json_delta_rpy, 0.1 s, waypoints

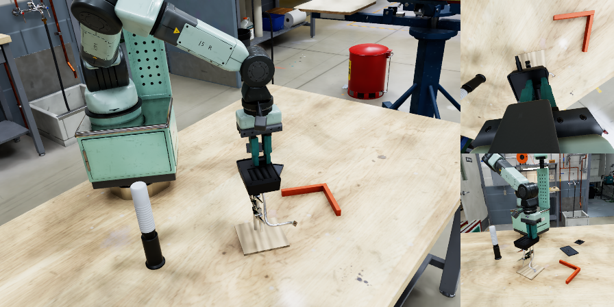R 295 357 216, 0 1 -100, -13 99 1, 17. Camera 1174 269 727, -87 2 -49, 7 99 -9

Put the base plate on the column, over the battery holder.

{"arm": {"position": {"x": 0.0, "y": -0.1, "z": -0.9}, "rotation": {"roll": 0.1, "pitch": 0.0, "yaw": 0.0}, "grip": 0.10}}
